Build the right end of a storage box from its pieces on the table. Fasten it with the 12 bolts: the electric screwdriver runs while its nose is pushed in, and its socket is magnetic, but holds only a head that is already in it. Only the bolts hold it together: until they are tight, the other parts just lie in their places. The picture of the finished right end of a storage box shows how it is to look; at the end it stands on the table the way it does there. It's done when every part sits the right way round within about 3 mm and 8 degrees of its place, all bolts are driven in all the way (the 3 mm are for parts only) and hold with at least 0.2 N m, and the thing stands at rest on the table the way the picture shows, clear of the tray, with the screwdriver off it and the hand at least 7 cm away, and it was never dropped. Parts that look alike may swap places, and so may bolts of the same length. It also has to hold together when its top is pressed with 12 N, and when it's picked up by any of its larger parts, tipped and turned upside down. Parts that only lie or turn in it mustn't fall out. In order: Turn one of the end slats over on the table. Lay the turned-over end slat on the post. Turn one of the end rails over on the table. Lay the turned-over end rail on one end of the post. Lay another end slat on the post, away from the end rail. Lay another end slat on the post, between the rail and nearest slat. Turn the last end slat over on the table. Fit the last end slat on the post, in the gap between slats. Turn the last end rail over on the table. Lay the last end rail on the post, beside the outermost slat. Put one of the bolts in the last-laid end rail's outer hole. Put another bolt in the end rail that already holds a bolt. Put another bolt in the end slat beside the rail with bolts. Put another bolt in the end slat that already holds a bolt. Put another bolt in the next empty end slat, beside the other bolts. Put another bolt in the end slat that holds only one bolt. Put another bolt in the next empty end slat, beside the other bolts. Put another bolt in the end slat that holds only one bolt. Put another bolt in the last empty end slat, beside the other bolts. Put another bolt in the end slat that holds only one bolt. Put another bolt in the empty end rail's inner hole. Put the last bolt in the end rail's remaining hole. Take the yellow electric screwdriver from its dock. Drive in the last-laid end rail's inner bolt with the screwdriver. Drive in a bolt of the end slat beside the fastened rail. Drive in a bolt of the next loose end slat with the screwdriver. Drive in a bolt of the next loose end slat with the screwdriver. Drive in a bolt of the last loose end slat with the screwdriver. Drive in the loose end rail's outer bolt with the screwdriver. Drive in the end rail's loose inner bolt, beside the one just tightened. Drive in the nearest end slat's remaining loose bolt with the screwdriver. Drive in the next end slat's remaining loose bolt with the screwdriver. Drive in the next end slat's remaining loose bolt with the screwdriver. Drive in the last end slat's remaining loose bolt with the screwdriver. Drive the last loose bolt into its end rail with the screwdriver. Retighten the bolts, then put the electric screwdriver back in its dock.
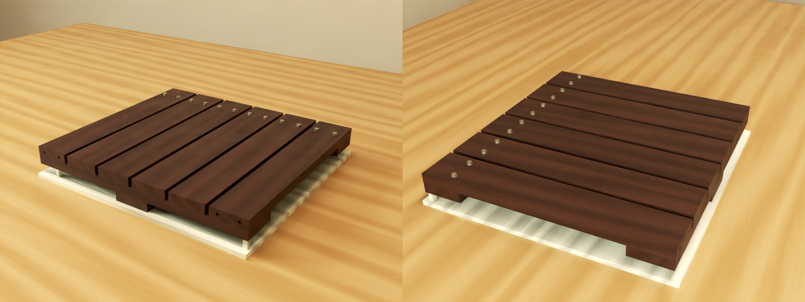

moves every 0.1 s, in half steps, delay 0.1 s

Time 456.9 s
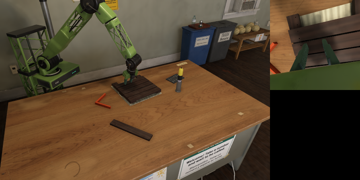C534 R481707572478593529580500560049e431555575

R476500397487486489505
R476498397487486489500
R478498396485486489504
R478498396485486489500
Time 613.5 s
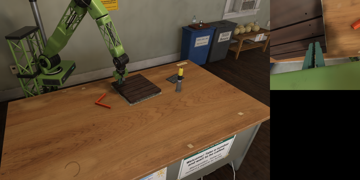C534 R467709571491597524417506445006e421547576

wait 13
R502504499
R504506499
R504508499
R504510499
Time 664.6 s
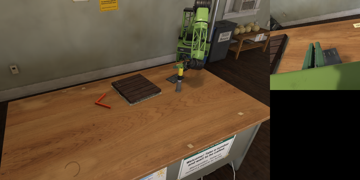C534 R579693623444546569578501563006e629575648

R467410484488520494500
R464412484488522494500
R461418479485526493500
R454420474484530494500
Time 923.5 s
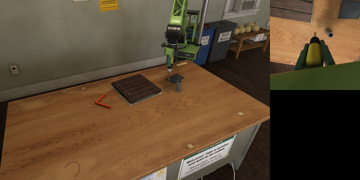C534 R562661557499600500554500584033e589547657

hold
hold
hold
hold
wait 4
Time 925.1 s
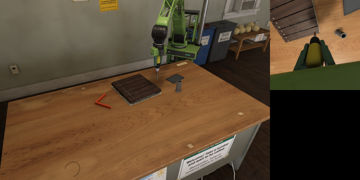C534 R537663564499600501587500549033e577549660

R400506522498556501500
R401506523500554500500
R401506526500554500500
R401506526501556502500
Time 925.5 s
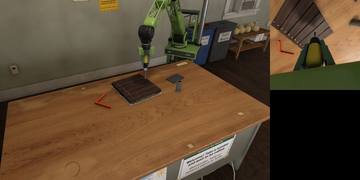C534 R515665569499600500600501508033e565552661

R401504526501556502500
R400506522498556501500
R400508522498556501500
R400506524500554500500
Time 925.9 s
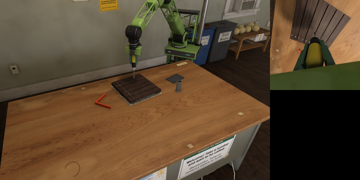C534 R493667574499600500594501465033e552557663

R399506527500554500500
R396510529500556500500
R405516528501552502500
R416528523501546502500
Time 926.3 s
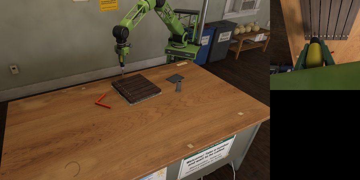C534 R470669581500600501571501430033e539564665

R442534514498532501500
R469536508498516501500
R491526501
hold
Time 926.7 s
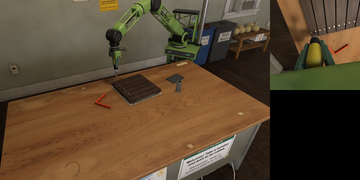C534 R460677583499600501556501417033e530571665

hold
hold
hold
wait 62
R502504499
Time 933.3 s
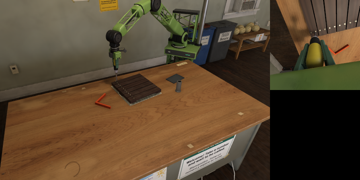C534 R460678583499600501556501417033e530572665

R503508498
R505510497
R503508498
R502508496
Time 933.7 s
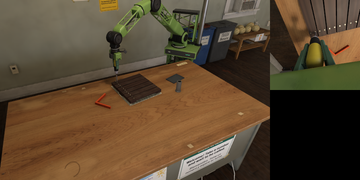C534 R460680583499600501556501417033e530572664

R502508496
R502506499
R500506500
R500506500
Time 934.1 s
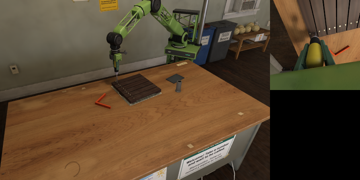C534 R461681582499600501556501417033e530573663

hold
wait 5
R500506500
R500508500
R500510500
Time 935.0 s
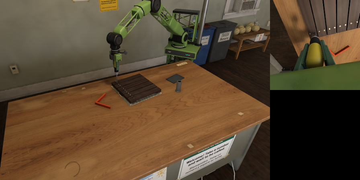C534 R461681582499600501556501417033e530573663

hold
hold
R503508500
R502510499
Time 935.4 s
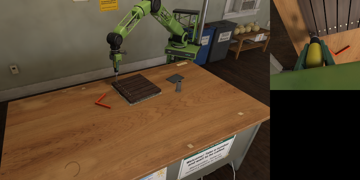C534 R460682582498600501556502417033e530573663

hold
R502510499
hold
hold
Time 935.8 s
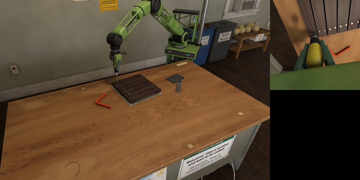C534 R461682582499600501556502417033e530574663

hold
hold
hold
hold
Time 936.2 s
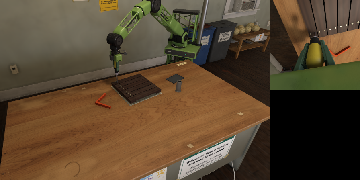C534 R461683582499600501556502417033e530574663

hold
R500508497
hold
R502508499
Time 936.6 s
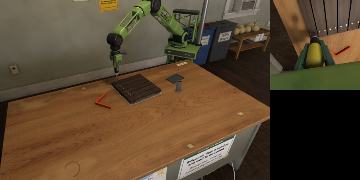C534 R461683582499600501556502417033e530574663

R502508499
hold
hold
R500508500
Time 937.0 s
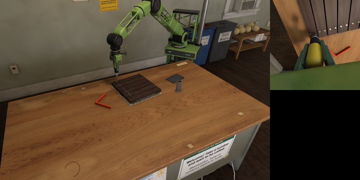C534 R461683582499600502556502417033e530574663

hold
R502508499
R502508499
hold
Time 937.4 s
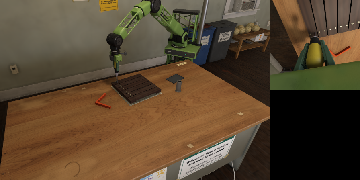C534 R461683582499600501556502417033e529574663

hold
hold
hold
R502508499
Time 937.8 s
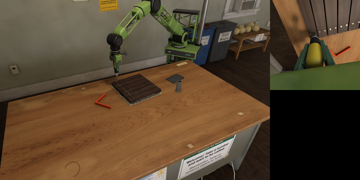C534 R461683582499600501556502417033e529574663

hold
R500508497
hold
R502510499
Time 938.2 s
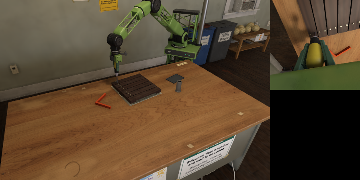C534 R461684582499600501556502417033e529574663

hold
hold
hold
hold
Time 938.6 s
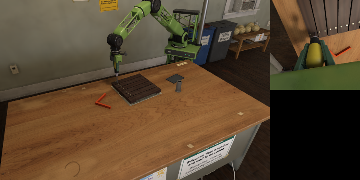C534 R461684582499600501556502417033e529574663

R502510499
hold
hold
hold
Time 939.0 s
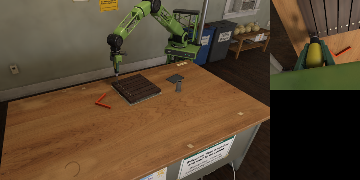C534 R461684582498600501556502417033e529574663

hold
R500510497
hold
hold
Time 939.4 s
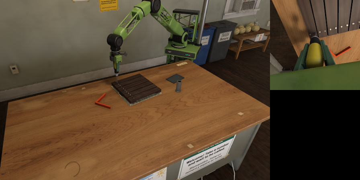C534 R461684582499600501556502417033e529574662

R502510499
hold
hold
hold
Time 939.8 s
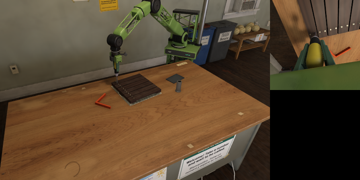C534 R460684582499600501557502418033e529574662

hold
hold
R502506499
R502500499
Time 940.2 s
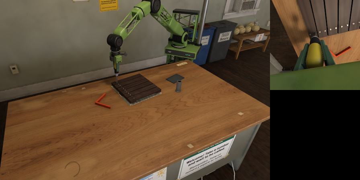C534 R461684582498600501556502417033e529574662

R502494499
R502492499
R502492499
hold
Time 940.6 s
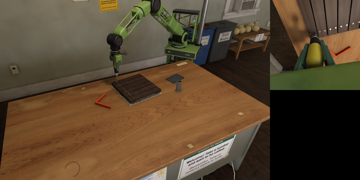C534 R460683582499600502556502417033e530574663

hold
hold
hold
hold
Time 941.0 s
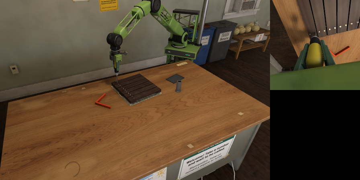C534 R461683582499600501556501417033e530574663

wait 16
R500492497
R503478493
R512472482
R525482463
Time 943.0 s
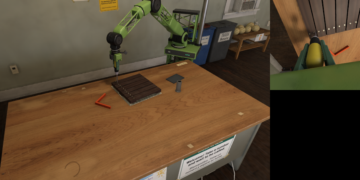C534 R461680581499600501556501417033e530573663

R530500452
R526510460
R515510477
R507510490
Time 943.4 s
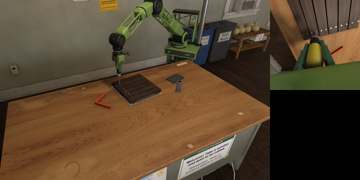C534 R467680573499600501556501417033e533576658

R500508497
R500506500
R500504500
hold
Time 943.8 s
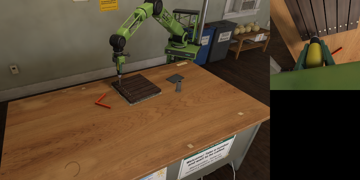C534 R467682572500600501556501417033e533577657

hold
hold
hold
hold
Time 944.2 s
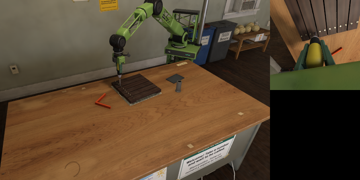C534 R467682572500600501556501417033e533577657

R500504500
R500506500
R498508501
R498508501
R500508500
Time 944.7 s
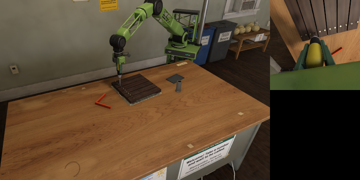C534 R467682572500600501556501417033e533577657

R500508500
R500510500
hold
hold
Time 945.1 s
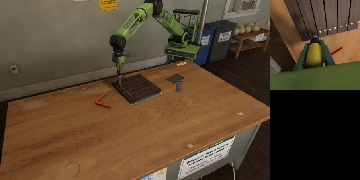C534 R468683572499600501556501417033e533577657

R497508500
R497510500
hold
hold
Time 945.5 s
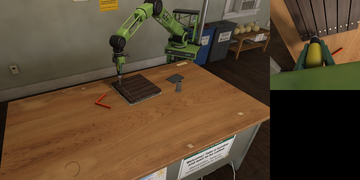C534 R467683572500600501556501417033e533578657

hold
hold
hold
R500508500
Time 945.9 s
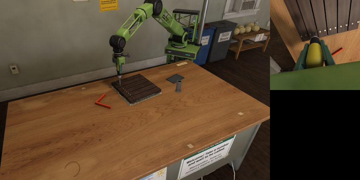C534 R467683572500600501556501417033e533578657

hold
R500510500
hold
hold
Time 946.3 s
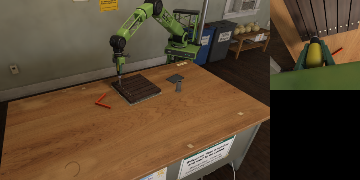C534 R468683572500600501556501417033e533578657

hold
R498510501
hold
hold
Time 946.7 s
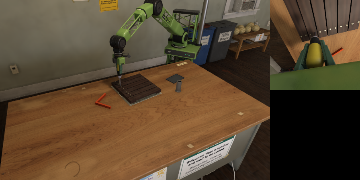C534 R468684572499600501556501417033e533578657

R499510498
hold
hold
R498510501
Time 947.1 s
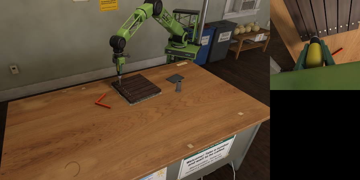C534 R467684572500600501556501417033e533578656

hold
hold
R500510500
hold
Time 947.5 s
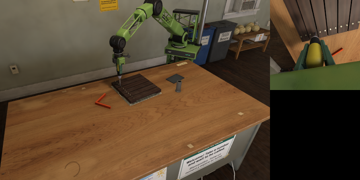C534 R467684572500600500556501417033e533578657

hold
R497510500
hold
hold
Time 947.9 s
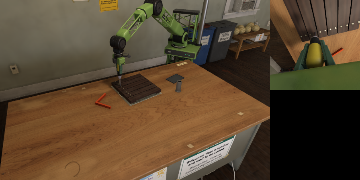C534 R467684572500600501556501417033e533578656

R500510500
hold
hold
hold
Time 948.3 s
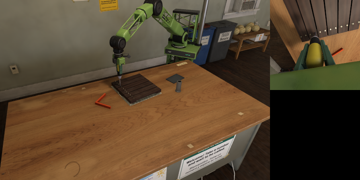C534 R468684572499600501556501417033e533578656

R498510501
hold
hold
R499510498
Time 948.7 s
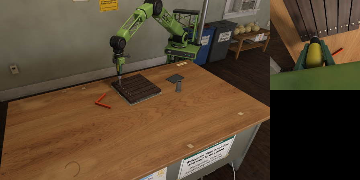C534 R467684572500600500556500417033e533578657

hold
hold
hold
hold
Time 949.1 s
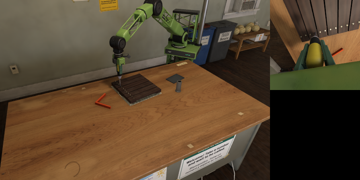C534 R467684572500600501556501417033e533578656

hold
hold
hold
hold
hold
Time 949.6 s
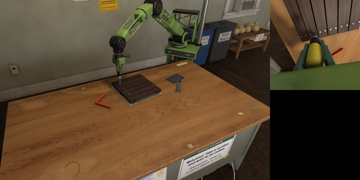C534 R467684572500600501556501417033e533578656

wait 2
R500504500
R500498500
R498492501
R498492501
hold
